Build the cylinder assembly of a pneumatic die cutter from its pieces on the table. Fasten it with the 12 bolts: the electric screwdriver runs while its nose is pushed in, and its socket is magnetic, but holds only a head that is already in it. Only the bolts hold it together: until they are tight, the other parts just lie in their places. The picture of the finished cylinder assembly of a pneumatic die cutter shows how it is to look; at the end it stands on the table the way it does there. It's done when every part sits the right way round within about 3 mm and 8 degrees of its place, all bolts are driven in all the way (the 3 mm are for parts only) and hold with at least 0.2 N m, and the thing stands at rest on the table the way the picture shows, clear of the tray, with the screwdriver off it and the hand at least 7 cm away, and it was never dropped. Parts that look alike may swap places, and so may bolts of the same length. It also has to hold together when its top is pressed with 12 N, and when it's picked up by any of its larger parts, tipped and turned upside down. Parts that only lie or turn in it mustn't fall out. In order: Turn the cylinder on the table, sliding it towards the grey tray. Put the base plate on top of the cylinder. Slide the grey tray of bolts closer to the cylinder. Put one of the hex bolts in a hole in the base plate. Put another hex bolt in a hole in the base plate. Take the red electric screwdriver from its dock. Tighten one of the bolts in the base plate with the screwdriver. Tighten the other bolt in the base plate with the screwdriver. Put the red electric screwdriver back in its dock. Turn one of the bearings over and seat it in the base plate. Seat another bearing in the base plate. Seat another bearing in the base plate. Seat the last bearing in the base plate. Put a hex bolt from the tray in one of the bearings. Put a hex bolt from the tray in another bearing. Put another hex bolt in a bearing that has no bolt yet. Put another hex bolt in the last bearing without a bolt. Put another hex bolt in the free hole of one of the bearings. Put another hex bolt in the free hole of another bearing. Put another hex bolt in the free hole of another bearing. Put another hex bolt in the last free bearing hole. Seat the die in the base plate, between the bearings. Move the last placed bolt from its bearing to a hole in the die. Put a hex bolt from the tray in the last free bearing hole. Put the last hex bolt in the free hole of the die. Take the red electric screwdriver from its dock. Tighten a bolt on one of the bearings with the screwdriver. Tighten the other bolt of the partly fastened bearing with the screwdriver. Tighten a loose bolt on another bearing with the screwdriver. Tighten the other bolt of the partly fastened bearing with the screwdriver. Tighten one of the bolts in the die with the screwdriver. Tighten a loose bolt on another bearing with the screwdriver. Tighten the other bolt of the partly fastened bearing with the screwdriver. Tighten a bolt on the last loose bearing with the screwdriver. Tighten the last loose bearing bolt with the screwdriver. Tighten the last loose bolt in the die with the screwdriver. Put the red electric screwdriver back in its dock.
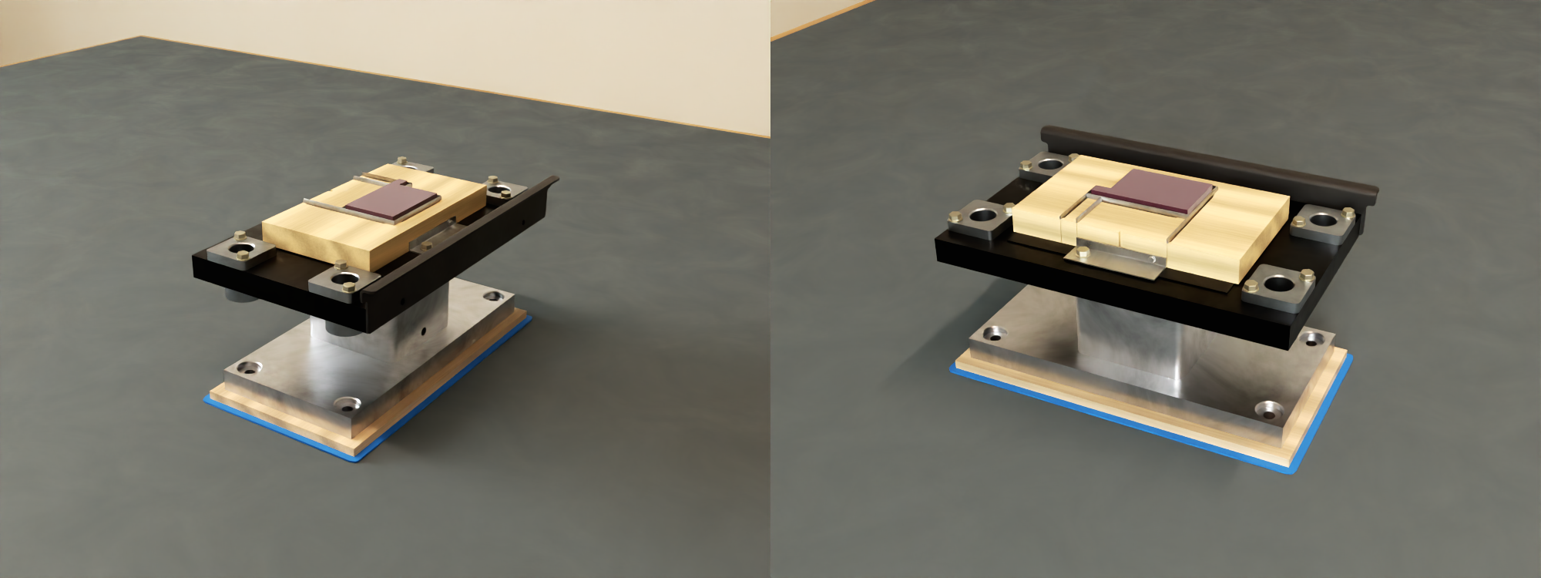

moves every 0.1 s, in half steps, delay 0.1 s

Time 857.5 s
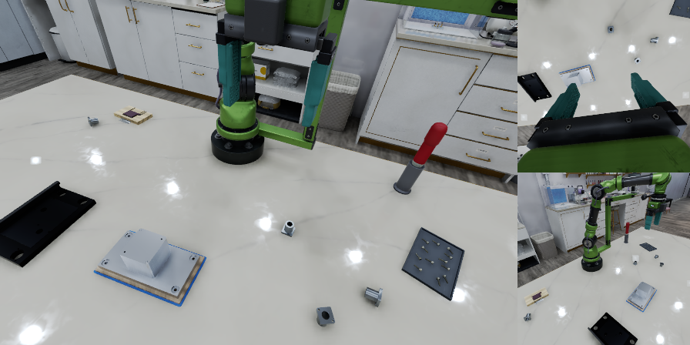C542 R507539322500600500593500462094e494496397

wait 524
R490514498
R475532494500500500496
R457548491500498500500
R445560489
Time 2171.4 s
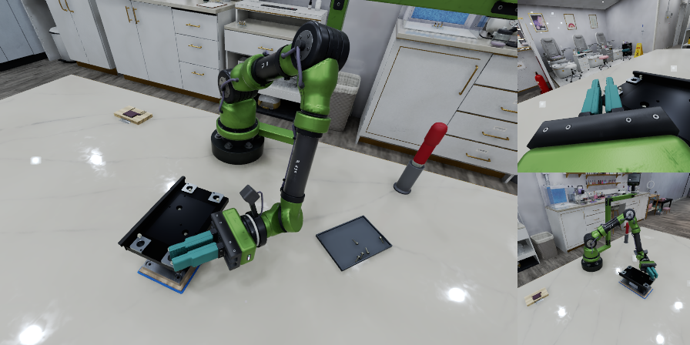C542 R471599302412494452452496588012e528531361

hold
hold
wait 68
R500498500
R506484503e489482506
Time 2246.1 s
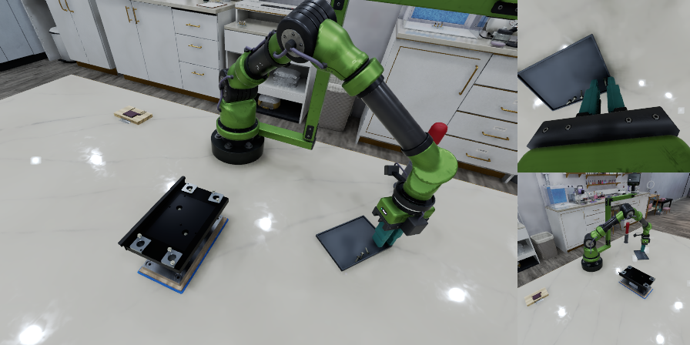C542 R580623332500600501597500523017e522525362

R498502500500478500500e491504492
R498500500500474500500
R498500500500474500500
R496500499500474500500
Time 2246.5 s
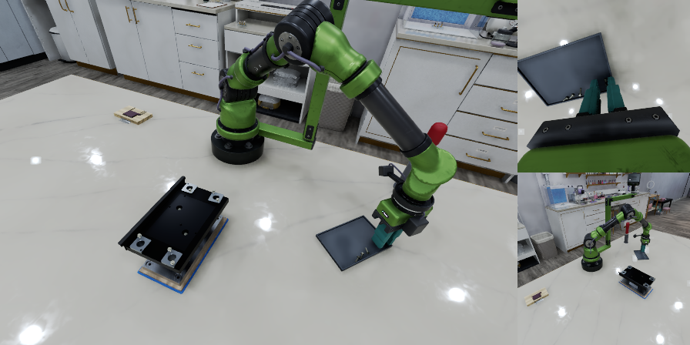C542 R580623331500600500594500535017e520525361

R496500499500474500500
R498500498500474500500
R499500496500472500500
R499500496500472500500
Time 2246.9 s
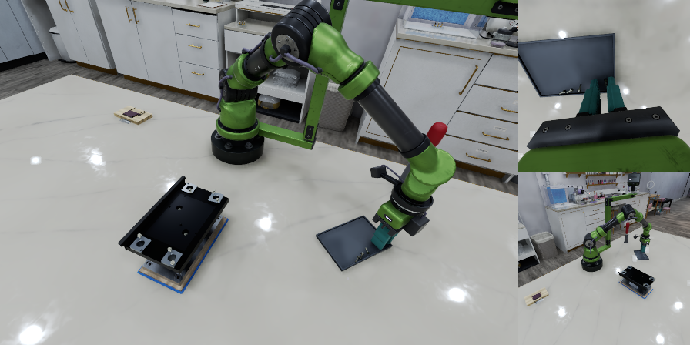C542 R579623331500600501583500555017e519526360

R498500498500474500500
R498500498500478500500
R498500498500480500500
R500500498500486500500
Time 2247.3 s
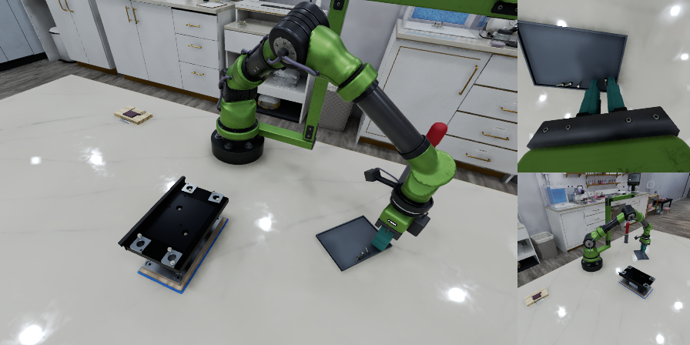C542 R579623330500600501573500569017e519526359

R500500498500492500500
R498500500500496500500
hold
hold
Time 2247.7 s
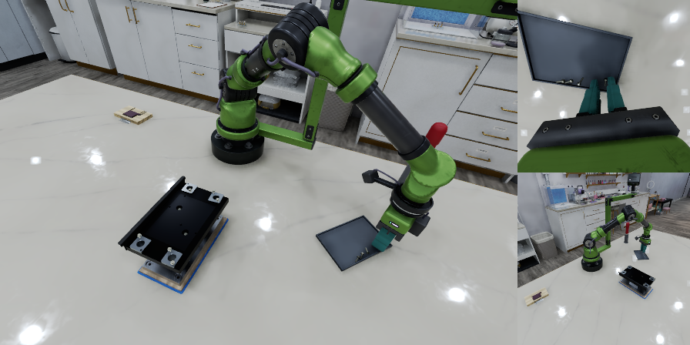C542 R579623330500600501567499574017e518527359

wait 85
R500498500500500500504
R500490502500502500500
R499484506500506500500
R496486513500516500497
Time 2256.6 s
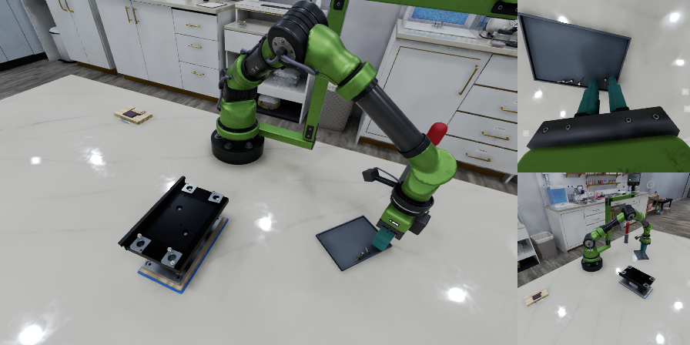C542 R579622331500600501568499573021e518526359

R493492519500526500500
R495498519500526500500
R497500516500522500500
R498500510500514500500
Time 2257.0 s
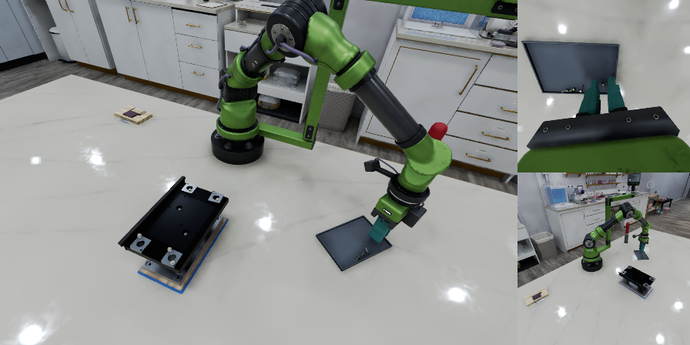C542 R577621334500600501579500561017e517523362

R499498506500508500500
R499500504500504500500
R500502502500502500500
hold
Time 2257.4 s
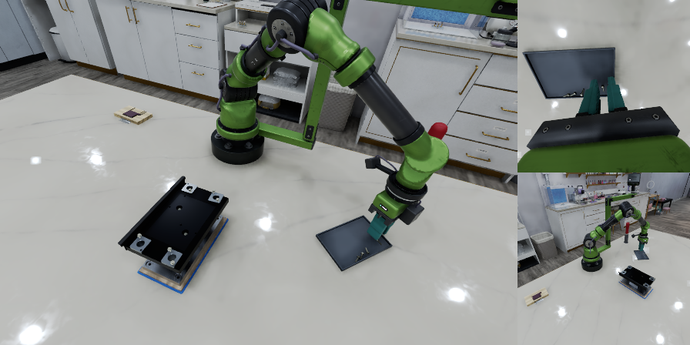C542 R577620335500600500583500556017e517521363

hold
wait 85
R498504500500500500493
R492512499
R490518496500498500500
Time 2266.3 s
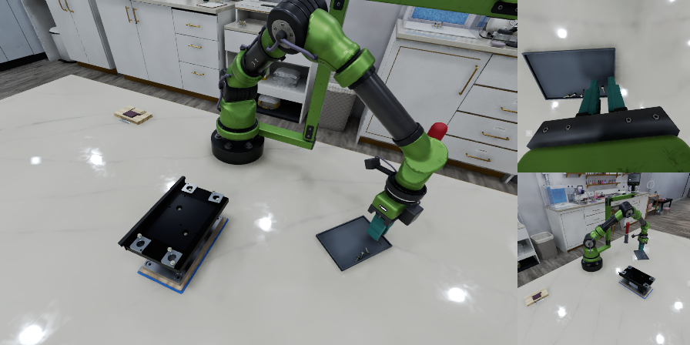C542 R577621335500600500583500556017e517522363

R496516497
R500512500
R500506500
R500504500
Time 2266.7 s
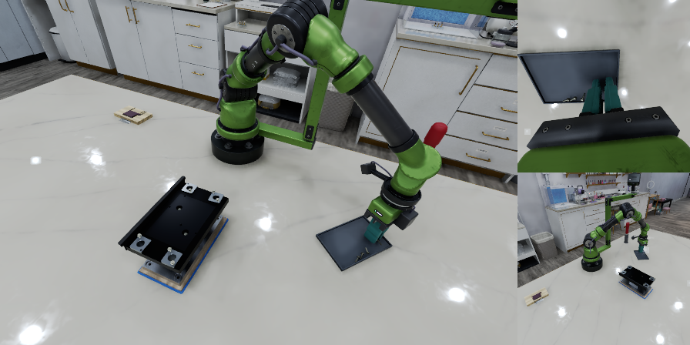C542 R576624335500600500583500556010e518523362

hold
R500502500500500500489
hold
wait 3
R500502502500500500500
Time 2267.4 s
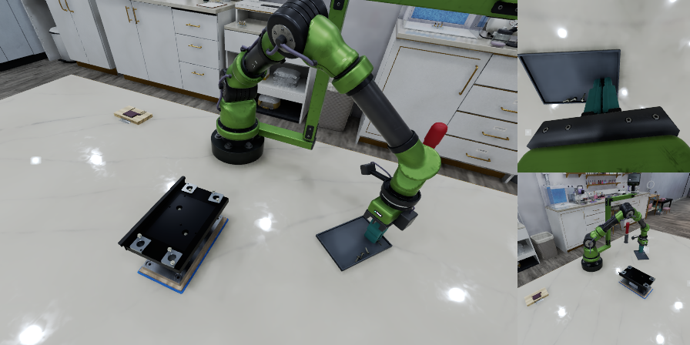C542 R576625335500600500583500556006e518523362

hold
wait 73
R500486500
R500462500500500502500
R485446495501494508500e486480512
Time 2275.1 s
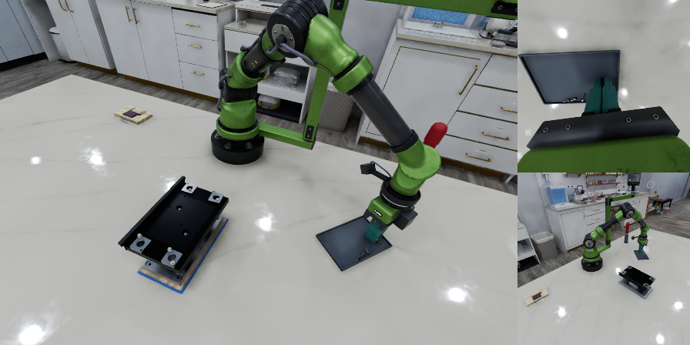C542 R576624335500600500583500556006e517522362

R462442496503486519500
R444448494505482527500
R438458495505482531500
R436466495505482531500
